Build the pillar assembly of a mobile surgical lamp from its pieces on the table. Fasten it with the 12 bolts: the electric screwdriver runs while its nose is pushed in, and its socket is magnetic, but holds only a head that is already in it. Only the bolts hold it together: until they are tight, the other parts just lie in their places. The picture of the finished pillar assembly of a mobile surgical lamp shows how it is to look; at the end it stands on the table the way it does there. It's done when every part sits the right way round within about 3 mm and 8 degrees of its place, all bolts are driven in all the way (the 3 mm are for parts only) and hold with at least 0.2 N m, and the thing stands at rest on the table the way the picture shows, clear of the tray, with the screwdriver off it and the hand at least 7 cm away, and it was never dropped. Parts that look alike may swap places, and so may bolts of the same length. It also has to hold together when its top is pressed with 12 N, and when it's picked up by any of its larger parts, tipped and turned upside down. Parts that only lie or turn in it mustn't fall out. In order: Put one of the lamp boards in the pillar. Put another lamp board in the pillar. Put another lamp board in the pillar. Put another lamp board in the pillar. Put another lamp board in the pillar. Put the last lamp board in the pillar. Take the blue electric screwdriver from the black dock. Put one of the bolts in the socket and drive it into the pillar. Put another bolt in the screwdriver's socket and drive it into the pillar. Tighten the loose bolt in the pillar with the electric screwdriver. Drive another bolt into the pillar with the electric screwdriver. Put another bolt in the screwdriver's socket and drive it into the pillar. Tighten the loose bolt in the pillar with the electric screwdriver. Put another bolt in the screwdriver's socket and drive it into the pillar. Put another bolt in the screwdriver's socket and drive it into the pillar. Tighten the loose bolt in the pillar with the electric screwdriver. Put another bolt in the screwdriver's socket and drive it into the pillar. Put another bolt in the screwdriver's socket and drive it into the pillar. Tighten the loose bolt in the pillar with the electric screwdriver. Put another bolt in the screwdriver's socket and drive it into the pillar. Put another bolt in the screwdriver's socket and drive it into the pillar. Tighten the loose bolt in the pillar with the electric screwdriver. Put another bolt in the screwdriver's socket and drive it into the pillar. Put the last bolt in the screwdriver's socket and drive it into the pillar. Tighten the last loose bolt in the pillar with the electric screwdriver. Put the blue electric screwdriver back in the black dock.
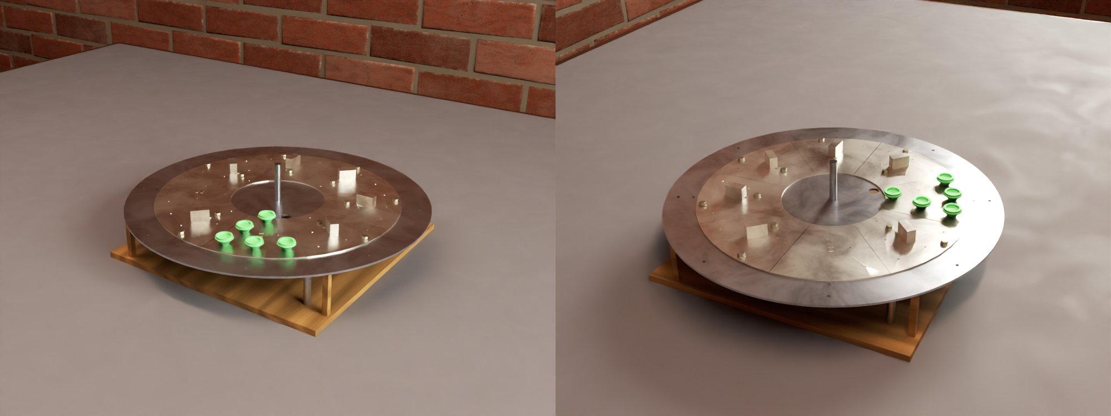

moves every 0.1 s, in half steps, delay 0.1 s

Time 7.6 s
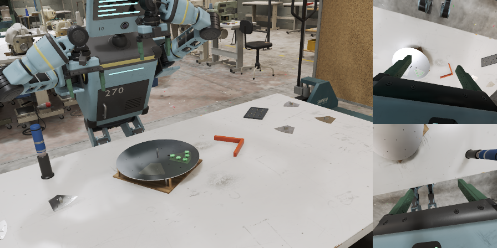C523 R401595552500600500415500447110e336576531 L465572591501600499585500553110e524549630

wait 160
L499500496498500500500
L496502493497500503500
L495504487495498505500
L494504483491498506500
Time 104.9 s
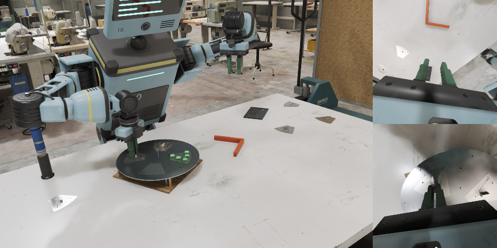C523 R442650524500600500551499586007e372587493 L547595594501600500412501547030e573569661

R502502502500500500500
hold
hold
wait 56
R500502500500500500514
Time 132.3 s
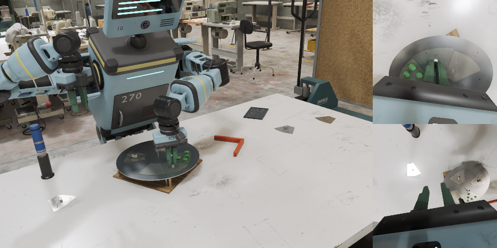C523 R407595507501600500551499586030e337572509 L479650503500600500403500475007e525585564

L497502505
L499504504
hold
hold
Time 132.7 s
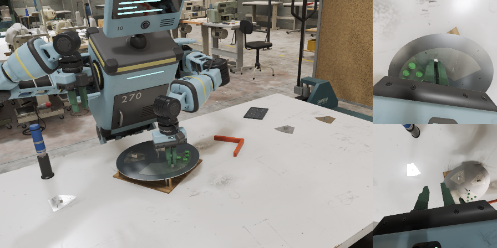C523 R407595507501600500551499586030e337572509 L479650504500600500403500475007e525585565

hold
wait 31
L500502500498500500515
L500502500498500500513
L500502500
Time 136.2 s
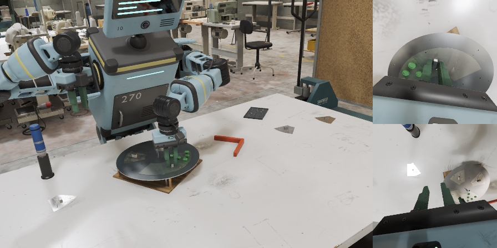C523 R407595507501600500551499586030e337572509 L479651504500600500403500475022e525585565

hold
L500496500
L500486500
L500468500
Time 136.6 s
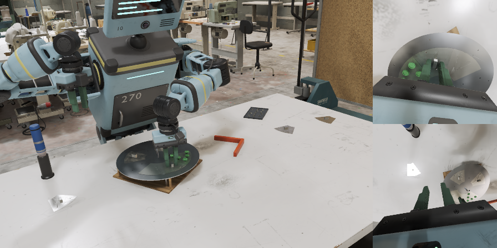C523 R407595507501600500551499586030e337572509 L479650504500600499403500475020e525585565

L500450502
L510440508500496500500
L529444520502490500500
L550460534502482500500
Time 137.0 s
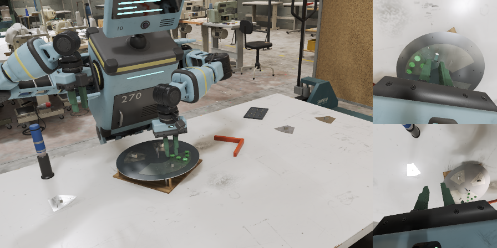C523 R407595507501600500551499586030e337572509 L480639505500600499404500473020e527580566

L568480549500474500500
L578496557500470500500
L582502558500468500500
L580502558502468500500
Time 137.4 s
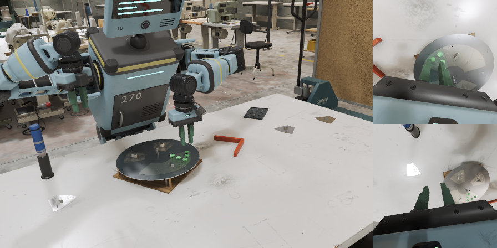C523 R407595507501600500551499586030e337572509 L495636516500600499411500454020e542576575

L579500561502470500500e568490565
L579500561500470500500
L583500560500470500500
L585500559502470500500
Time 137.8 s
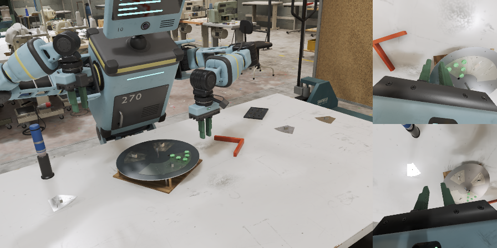C523 R407595507501600501551499586030e337573509 L513636529500600499424499435020e557574589

L580500558502470500500
L580498558502468500500
L583500560500468500500e539498584
L583502560500470500500
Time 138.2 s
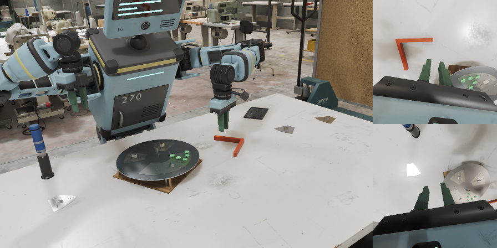C523 R407595507501600501551499586030e337573509 L531635542501600499442500419020e568575606

L581500560500470500500
L579500561502470502500
L579496561502470500500
L581498560502470500500e512502581
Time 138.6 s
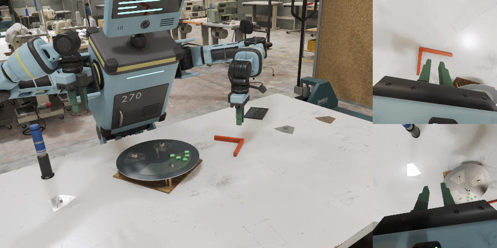C523 R407595507501600501551499586030e336572509 L549635555500600499462499408020e575576625

L583498560500470500500
L583498560500468500500
L579500561502468500500
L581500560500470498504
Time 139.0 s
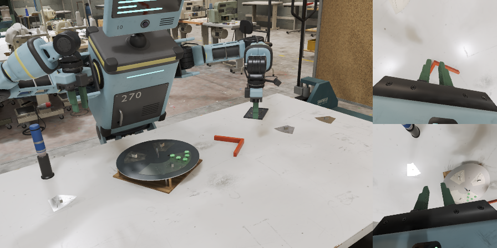C523 R407595507501600500551499586030e336572510 L567635568500600500485500401020e576577643

L582498558500470498500
L582498556500470500500
L582500556502470500500
L582504558502470500500
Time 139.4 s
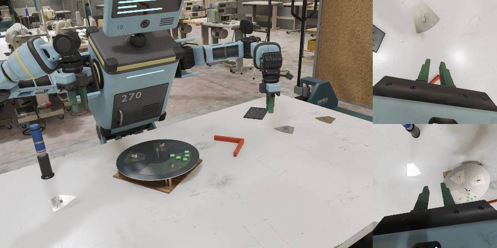C523 R407595507501600500551499586030e336572510 L585635581500600499508499400024e575580656

L581504560500470500500
L569512554500472500505
L555526543500478498500
L537542529500484498497
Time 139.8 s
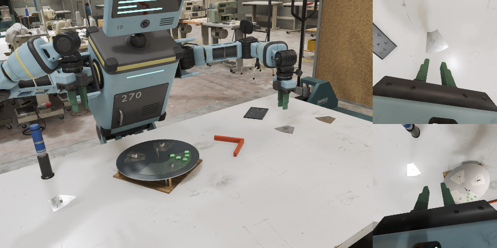C523 R407595507501600500551499586030e336572510 L601637593500600500529500404029e574582665

L522552516
L510552506502496500500
L502546502
L500536500
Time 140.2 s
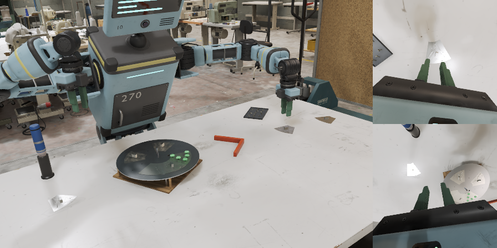C523 R407595507501600500551499586030e336572510 L605648596500600500535500406026e573584666

L500524500
L500512500
hold
hold
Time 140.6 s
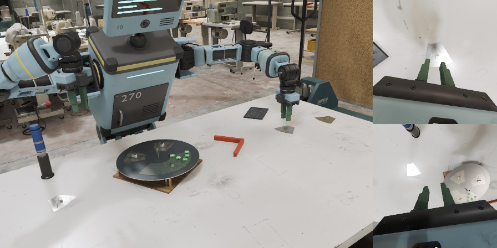C523 R407595507501600500551499586030e336572510 L605652596500600500535500406026e573585666

L500500498
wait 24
L500502500500500500503
L500510500
L502520498500500500497
L503530495
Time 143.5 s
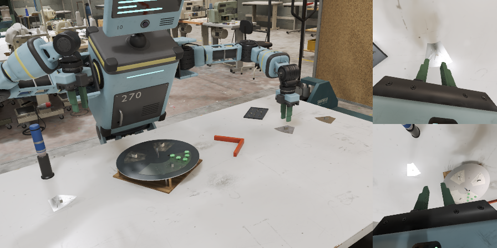C523 R407595507501600500551499586030e336572510 L605653596500600500534500406029e573586665

L503534495
L503534497500498500500
L502528498
L500520498
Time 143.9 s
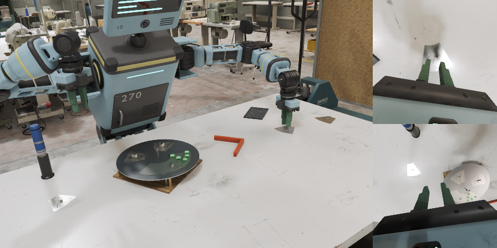C523 R407595507501600500551499586030e336572510 L606660595500600500535500406023e574587663

L500512498
L500506500
hold
L500500502500500500477
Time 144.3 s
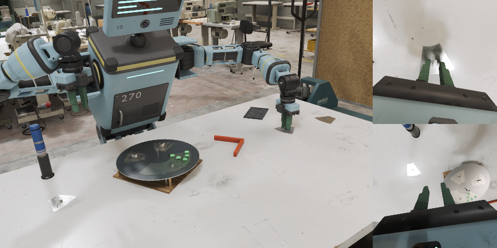C523 R407595507501600500551499586030e336572510 L606663594500600500535500406023e574588662

hold
L500500500
hold
hold
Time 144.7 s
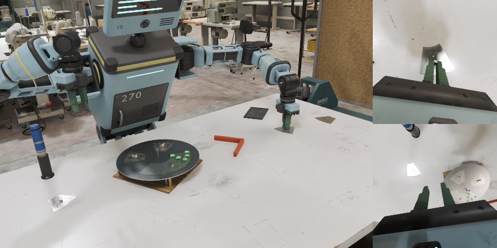C523 R407595507501600500551499586030e336572510 L606663595500600500535500406007e574588662

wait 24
L500494500
L500486500
L498468502
L498448502
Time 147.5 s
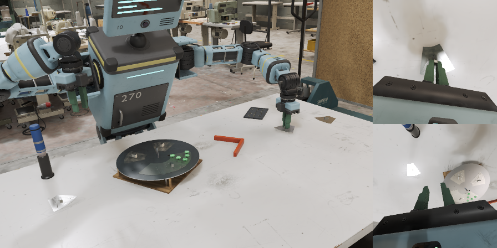C523 R407595507501600500551499586030e336572510 L606661595500600500535500406007e574588663

L491432496500508500500
L477428487500520500500
L456438477500534500500
L434460469500548500500
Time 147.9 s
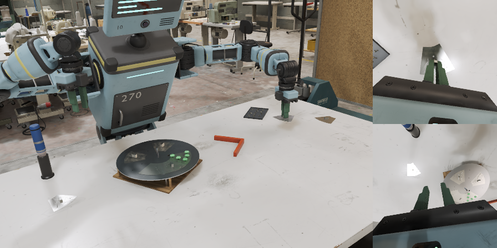C523 R407595507501600500551499586030e336572510 L602647593501600500525500403007e574585665

L420478462500560500500
L415490457500564502500e505490478
L412494456500566502500
L411494456500568502500
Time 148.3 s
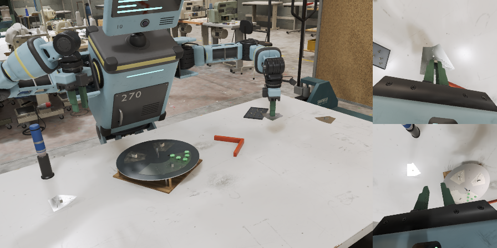C523 R407595507501600500551499586030e336571510 L584642585501600500480500402007e574584662

L413494460500566502500
L415492459500566500500e507492457
Re503506497 L413494460500566500500
L413492458500566500500e506492441
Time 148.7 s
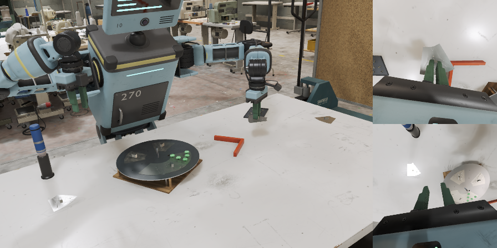C523 R407595507501600500551499586030e336570510 L565640575501600500435500424007e576583653

L411492458500566502500
L410490454498566502500
L413496458500566502500e498492425
L414492455500566500500
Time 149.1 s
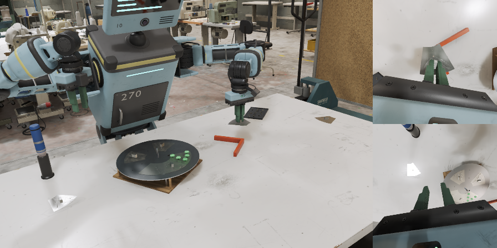C523 R407595507501600500551499586030e336571510 L546639566500600500406500465007e577582639

L412488456500566500500
L412488456498566500500
L413494460500566500500e476490417
L413494458500566502500
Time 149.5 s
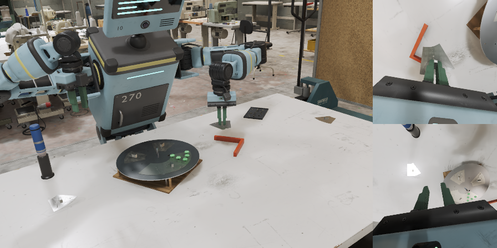C523 R407595507501600500551499586030e337572509 L527637557501600500401501515007e574580621

L415494457500566502500
L415496459500566500500
L413490458498568500500e455492418
L413492458498566500500
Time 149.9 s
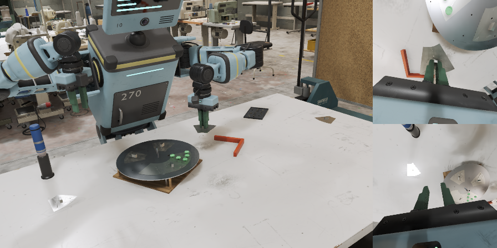C523 R407595507501600500551499586030e336571510 L508635548501600500421501561007e566579602

L416492461500564500500
L419492458500564500500
L431508466500554502500
L449520474498538502500
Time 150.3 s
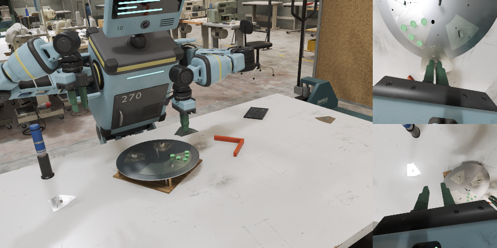C523 R407595507501600500551499586030e337572509 L490634539501600500459500591007e554578585

L470528484498524500500
L486532493500514500500
L493530497
L498522498
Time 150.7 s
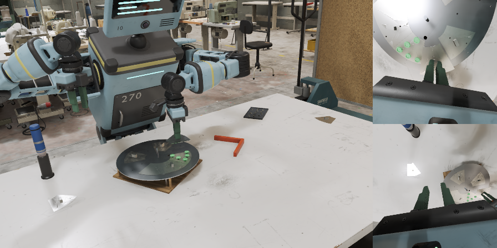C523 R407595507501600500551499586030e337572509 L484641536500600500475500597007e548581579

L500512500
Le500494502
hold
hold
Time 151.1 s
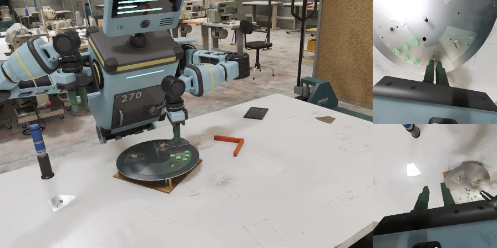C523 R407595507501600500551499586030e337572509 L484643536500600500475500597007e548583579

hold
hold
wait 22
L500502500
L502510500
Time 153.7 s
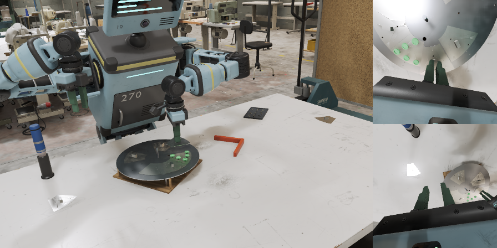C523 R407595507501600500551499586030e336572509 L484643536500600500474500597007e548582579

L502520500
L502524500
L502522502
L502518500
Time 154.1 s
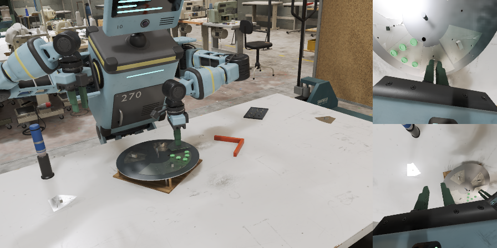C523 R407595507501600500551499586030e336572509 L484647536500600500474500597007e548584579

L500514500
L500512500
L500510500
L498508498
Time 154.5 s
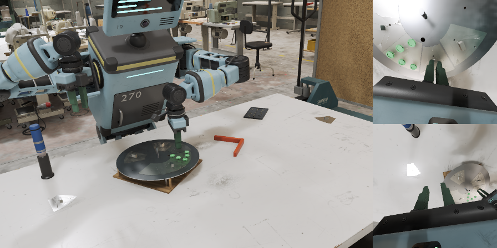C523 R407595507501600500551499586030e336572509 L484650536500600500474500597007e548586579

L497504497
L495504497
L495504495
L495504495
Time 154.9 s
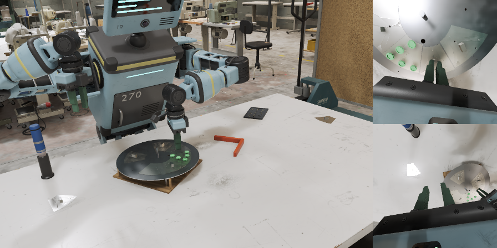C523 R407595507501600500551499586030e336572509 L483650535500600500474500597007e547587579

hold
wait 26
L498502498
hold
hold
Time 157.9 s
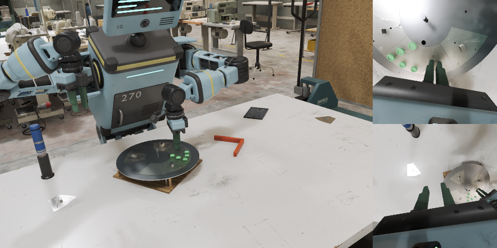C523 R407595507501600500551499586030e336572509 L483650535500600500474500597007e547587578

hold
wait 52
L498502500500500500515
L498502500500500500513
hold
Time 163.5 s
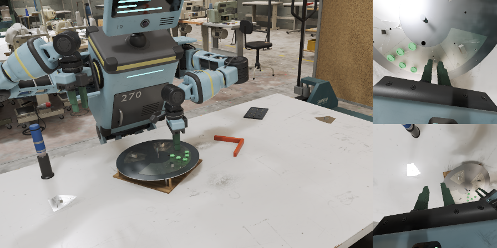C523 R407595507501600500551499586030e336572509 L483651535500600500474500597020e546587578

hold
L500496500
L500488500
L502472502
L502452502
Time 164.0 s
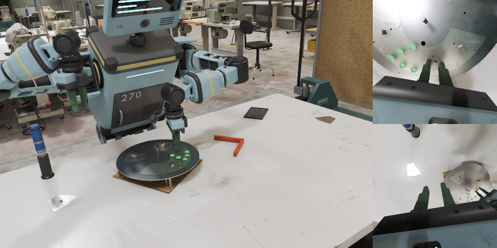C523 R407595507501600500551499586030e336572509 L483650535500600500475500597020e546586578

L505438505500498500500
L516432515500494500500
L532436532500488500500
L552446548500482500500
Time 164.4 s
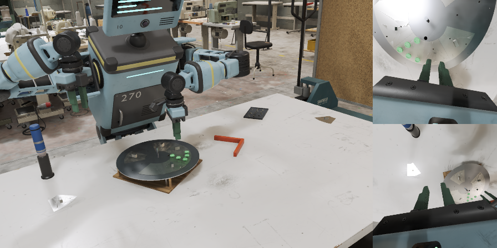C523 R407595507501600500551499586030e336572509 L484637537500600499472500596020e549580580

L562454558500476500500e555470566
Re502498500 L565456562502474500500
L564456560502476500500
L567460561502476500500e549480581
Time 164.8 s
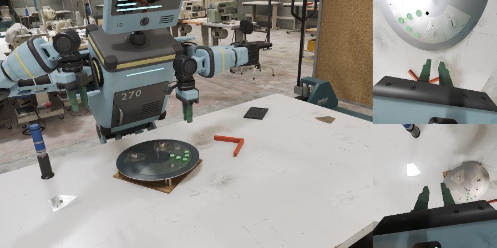C523 R407595507501600500551499586030e336571510 L497626548500600499457501590020e560573593

L567456561500476500500
L566460565500474500500
L566460567502474500500
L568456565502476500500
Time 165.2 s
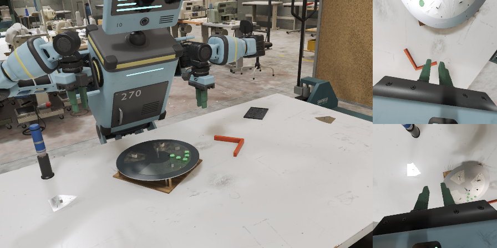C523 R407595507501600501551499586030e336571510 L511617562500600499441501581020e570570612

L568456565502476500503
L567456563502476500500
L567458563502474500503
L567458561500476500500
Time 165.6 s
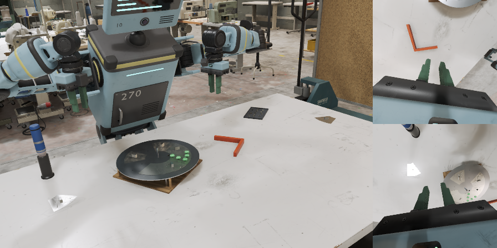C523 R407595507501600501551499586030e336571510 L526607576500600499427501568023e575569634

L564460558500478500500
L556466549502480500500
L546474541502482500504
L535480531502486498500
